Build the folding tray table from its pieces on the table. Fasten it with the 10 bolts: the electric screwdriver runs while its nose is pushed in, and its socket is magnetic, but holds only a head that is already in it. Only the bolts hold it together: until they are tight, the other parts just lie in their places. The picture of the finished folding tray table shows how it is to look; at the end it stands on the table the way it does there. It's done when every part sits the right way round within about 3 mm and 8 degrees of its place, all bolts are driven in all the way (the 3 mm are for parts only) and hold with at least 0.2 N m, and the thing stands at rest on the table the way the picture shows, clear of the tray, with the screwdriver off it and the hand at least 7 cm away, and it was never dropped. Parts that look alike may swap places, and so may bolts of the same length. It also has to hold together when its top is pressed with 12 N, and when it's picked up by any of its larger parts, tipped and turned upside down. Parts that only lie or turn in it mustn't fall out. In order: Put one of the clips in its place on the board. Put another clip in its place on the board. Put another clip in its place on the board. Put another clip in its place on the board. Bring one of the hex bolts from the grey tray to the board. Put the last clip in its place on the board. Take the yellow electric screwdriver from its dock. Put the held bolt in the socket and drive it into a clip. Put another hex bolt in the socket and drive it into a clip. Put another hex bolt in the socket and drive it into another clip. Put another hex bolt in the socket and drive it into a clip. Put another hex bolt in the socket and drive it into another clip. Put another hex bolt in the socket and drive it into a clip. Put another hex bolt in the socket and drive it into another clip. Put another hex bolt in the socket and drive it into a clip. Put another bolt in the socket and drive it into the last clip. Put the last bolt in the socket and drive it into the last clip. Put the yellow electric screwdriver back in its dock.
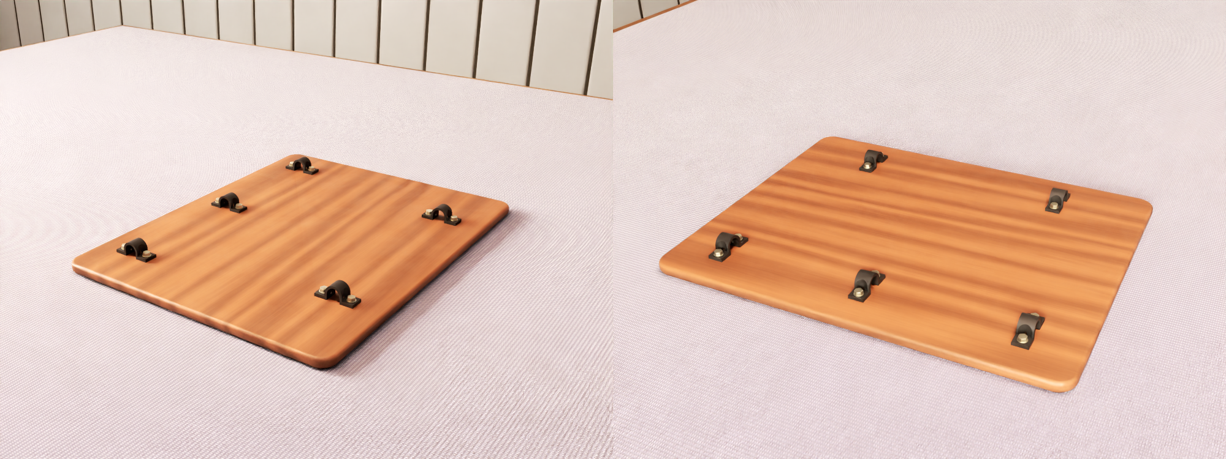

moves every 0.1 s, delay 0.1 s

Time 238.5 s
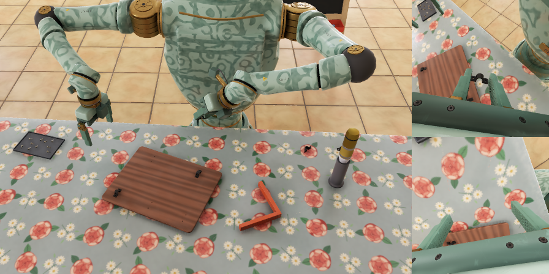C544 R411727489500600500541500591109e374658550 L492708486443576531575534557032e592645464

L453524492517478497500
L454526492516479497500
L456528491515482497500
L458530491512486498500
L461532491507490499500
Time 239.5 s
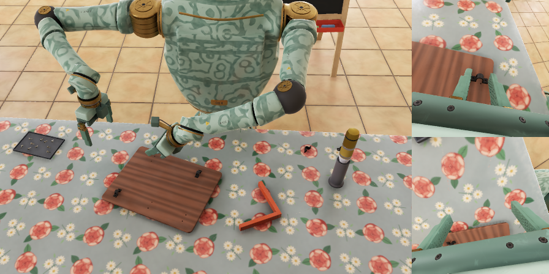C544 R411727489500600500541500591109e374658550 L453738480435570530542499591032e555671464

hold
hold
hold
hold
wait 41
L500503500
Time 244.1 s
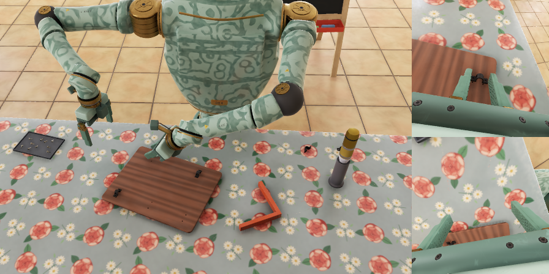C544 R411727489500600500541500591109e374658550 L452740479435570530541499591032e554672465

L500507501
L500509501
L500510501
L500508501
L501506500
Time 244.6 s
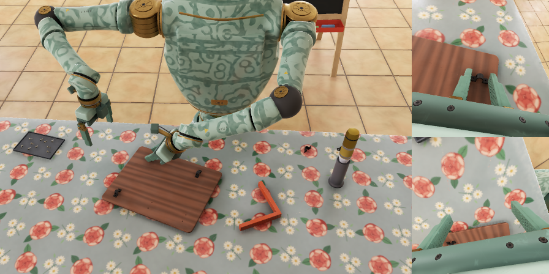C544 R411727489500600500541500591109e374658550 L452744480435570530541499591032e554675466

L501504500
L501503500
L501503500
L501502500
L501503500
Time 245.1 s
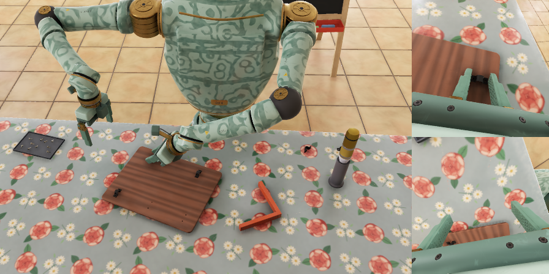C544 R411727489500600500541500591109e374658550 L452746480435570530541500591032e554677466

L501504500
hold
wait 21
L501503500
L500501501500500499514
hold
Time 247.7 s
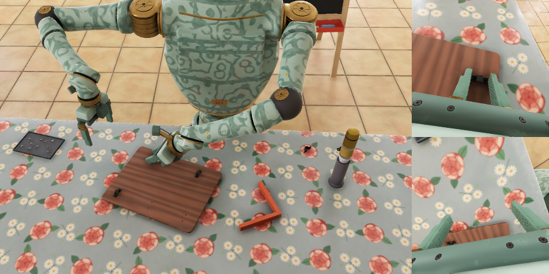C544 R411727489500600500541500591109e374658550 L452746479434569530541500591032e554678466

hold
hold
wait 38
L501499500
L502495500
L505487500
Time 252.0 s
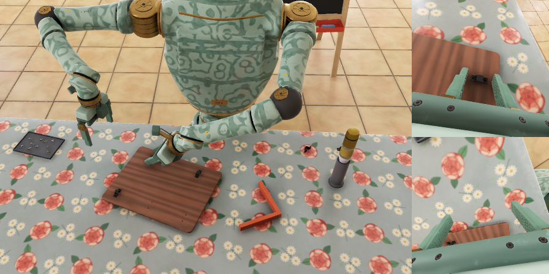C544 R411727489500600500541500591109e374658550 L452745479435570530541500591046e554677466

L510479499
L517473499498502500500
L526468499495505500500
L534467500492508500500
L540469500489511500500e534466495
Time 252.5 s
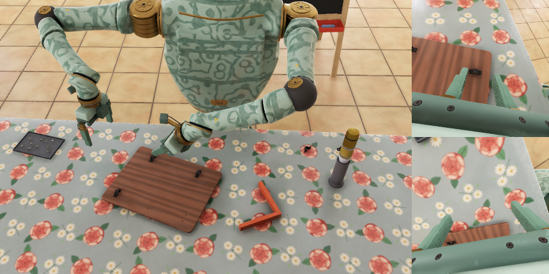C544 R411727489500600500541500591109e374658550 L461732478436571529545505589046e562666462

L543471501488514500500
L545472501487515500500
L547474501487515500500
L547476501487515499500
L547477501487516499503
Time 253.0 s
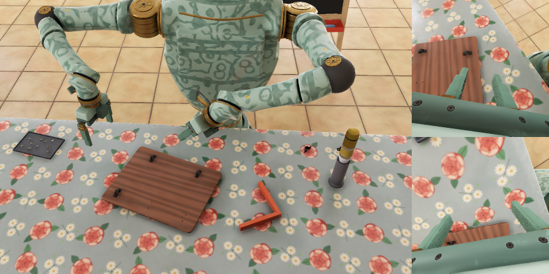C544 R411727489500600500541500591109e374658550 L485717478442577526565524572046e582650462

L547478501487517499500
L548480500488517499485
L550482500488516499500
L550484500488516498488
L551485500489517498500
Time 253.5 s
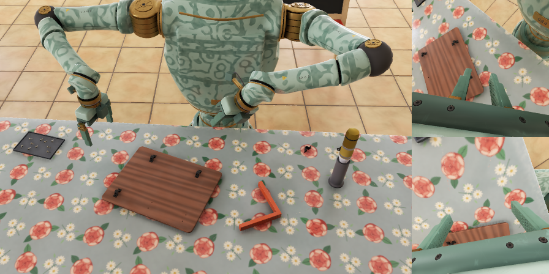C544 R411727489500600500541500591109e374658550 L508707478449583523580537547034e606643470

L551486501489517498500
L552488501489518498500
L553490501490518498500
L553491500490518497500
L553492500490518497500
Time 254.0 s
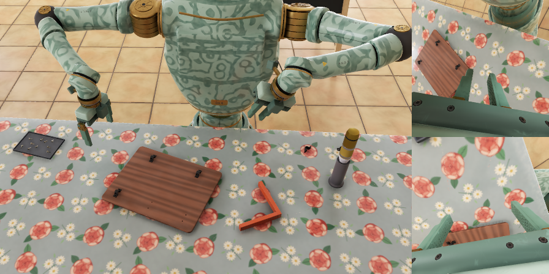C544 R411727489500600500541500591109e374658550 L536700478457588520590542512028e629643486

L553493500491518497500
L554495500491518497500
L555498500491518497500
L555500501492518497500
L555501501492519496500
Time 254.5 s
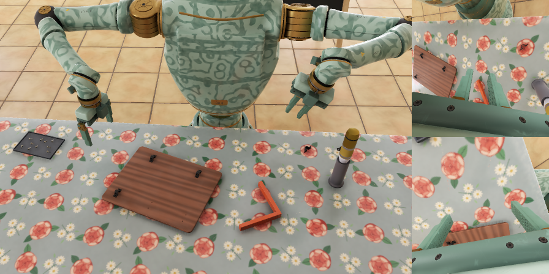C544 R411727489500600500541500591109e374658550 L567697477466593515588537471028e644648508

L554503501492519496500
L554505500493519496500
L554507500493519496500
L554508500493519496500e504514529
L554510500494519496500
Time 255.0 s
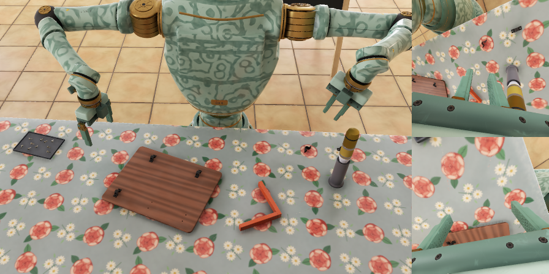C544 R411727489500600500541500591109e374658550 L595699477475596512574527438028e650656528

L554511499494519496500
L554513499494519495500e500512521
Re500498499 L554515500494519495500
L552517500495519495500e498513517
Re500497499 L552517501495519495500
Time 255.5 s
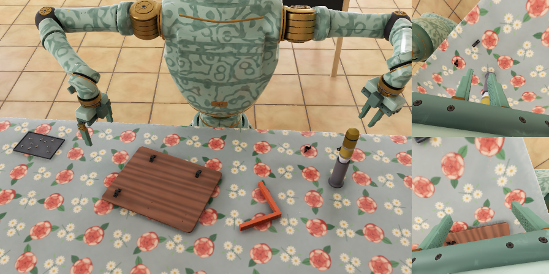C544 R411726489500600500541500591109e374659550 L623706476484598508549515414028e651662541

L551519501495519495500e497517511
L551518500496519494500
L551521500496519494500
L550521500496519495500e497514504
L550523501497518495500
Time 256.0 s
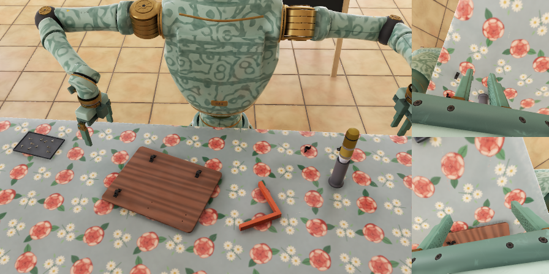C544 R411727489500600500541500591109e374658550 L649716476493600503518505402028e650668546

L550524501498515495500e498512498
L548525501498511496500
L545524501499506497500e501498493
L537519501499503498500e503488491
L526513501
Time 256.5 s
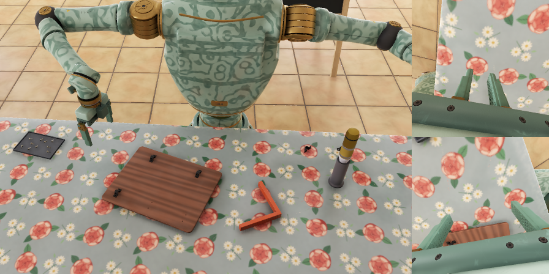C544 R411727489500600500541500591109e374658550 L674729475498600501498501400028e649672544

L516508501e501491495
hold
hold
L501500501500500499500
hold
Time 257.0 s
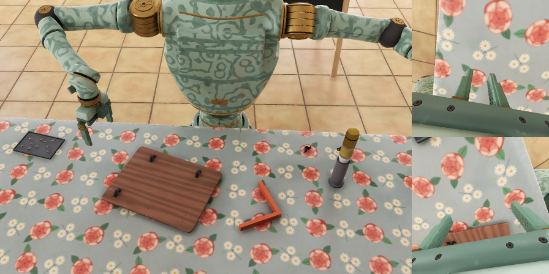C544 R411727489500600500541500591109e374657550 L679732476499600500497500400028e650668541

hold
B500499500
B499493500
B498484500
B497474500
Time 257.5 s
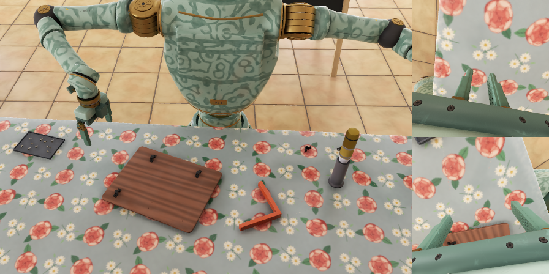C544 R410726490500600500541500591109e373657550 L678732476499600500497500400028e649668541

B496465500
B496458500
B495452500
B494448500
B494445500
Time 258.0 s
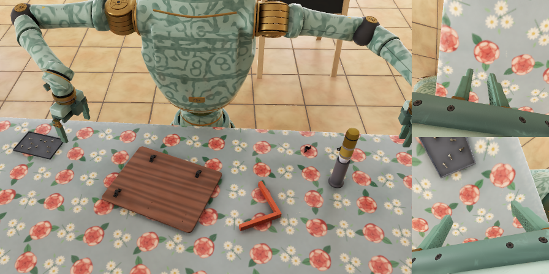C544 R388727494500600500541500591109e353657554 L656732480499600500497500400028e629668545

B494444500
B494445500
B494448500
B495453500
B496460500
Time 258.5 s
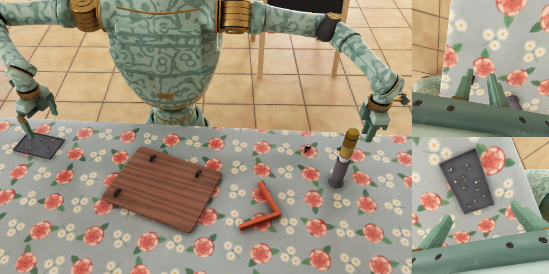C544 R360727500500600500541500591109e325657559 L628731486500600500497500400028e601668551

B496468500
B497476500
B499486500
hold
hold
